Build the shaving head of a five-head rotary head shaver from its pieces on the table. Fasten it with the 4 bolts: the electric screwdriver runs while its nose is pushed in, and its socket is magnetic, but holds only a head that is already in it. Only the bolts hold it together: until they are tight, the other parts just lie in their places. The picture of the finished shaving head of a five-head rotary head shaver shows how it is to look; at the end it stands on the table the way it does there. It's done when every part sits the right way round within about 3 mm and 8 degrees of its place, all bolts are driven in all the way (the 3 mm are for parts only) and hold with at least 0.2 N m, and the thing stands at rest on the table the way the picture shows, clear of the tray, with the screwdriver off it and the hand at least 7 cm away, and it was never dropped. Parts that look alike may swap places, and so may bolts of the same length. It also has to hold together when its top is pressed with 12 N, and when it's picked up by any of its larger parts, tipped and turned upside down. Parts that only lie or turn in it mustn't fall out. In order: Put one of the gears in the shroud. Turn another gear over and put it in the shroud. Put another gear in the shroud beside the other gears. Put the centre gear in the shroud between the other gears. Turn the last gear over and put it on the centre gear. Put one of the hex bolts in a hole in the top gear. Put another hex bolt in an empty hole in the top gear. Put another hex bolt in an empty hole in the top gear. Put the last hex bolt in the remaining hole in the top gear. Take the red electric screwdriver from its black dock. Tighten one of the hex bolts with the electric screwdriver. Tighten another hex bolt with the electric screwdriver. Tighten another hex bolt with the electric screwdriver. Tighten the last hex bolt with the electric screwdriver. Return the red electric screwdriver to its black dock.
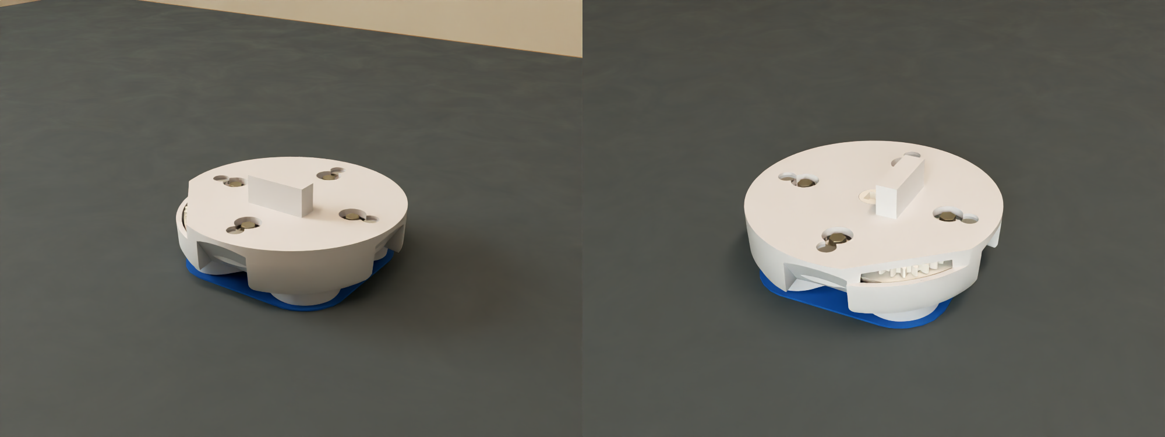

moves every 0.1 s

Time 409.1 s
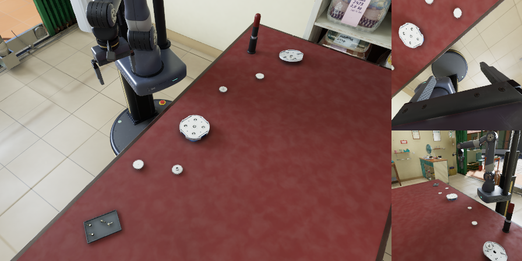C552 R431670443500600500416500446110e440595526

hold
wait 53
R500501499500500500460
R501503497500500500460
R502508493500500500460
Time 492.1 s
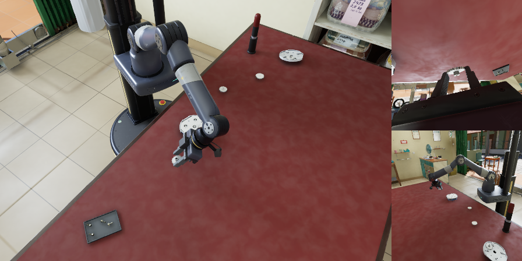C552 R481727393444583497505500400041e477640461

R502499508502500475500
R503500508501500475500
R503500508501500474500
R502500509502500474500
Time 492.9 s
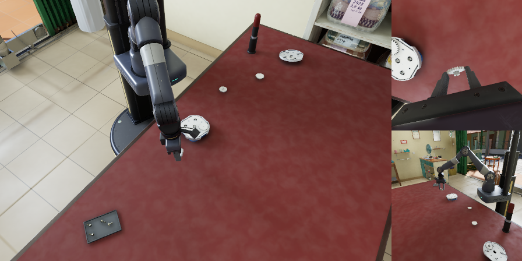C552 R483728400516599502505501400041e456622467

R504500508501500474500
R504499508502500475500
R503501508502500477500
R503503507501500480500
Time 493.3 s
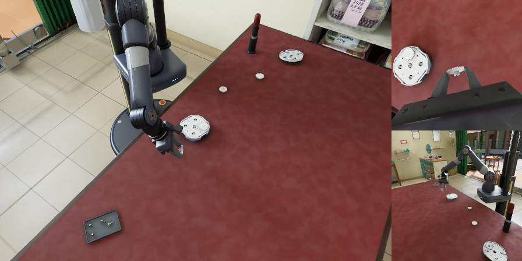C552 R485728403551586504506501400041e448623465

R502506505501500484500
R501511504501500489500
R500515503500500494500
R501516502
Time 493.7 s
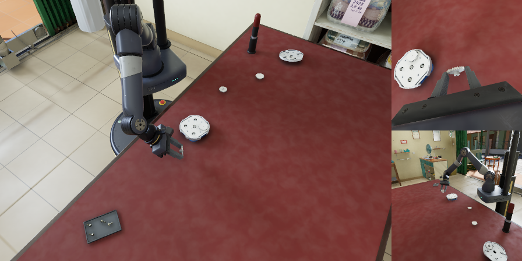C552 R486733405565576504506501400041e444627461

R500514500
R499511500
R499507501
R500503501
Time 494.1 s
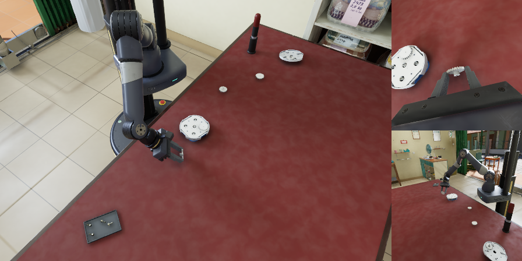C552 R486738404565576504506500400041e444630458

R500501501
hold
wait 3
R500500501
R500501501
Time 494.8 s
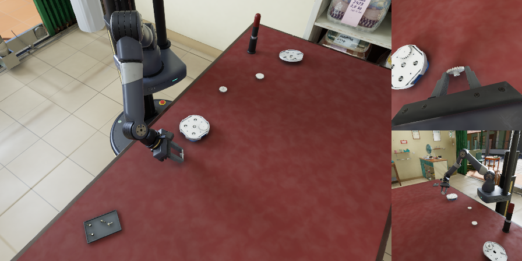C552 R486739405565576504506500400041e444630458

R500502501
R499502500
R500499501
hold
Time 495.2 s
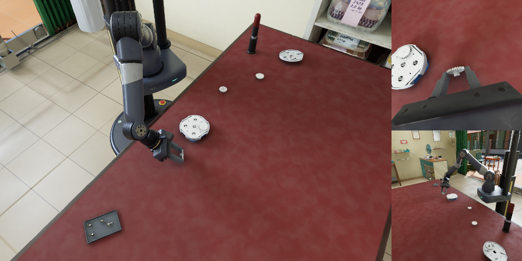C552 R486739405565575504506500400041e444631458

hold
R499499500
hold
hold
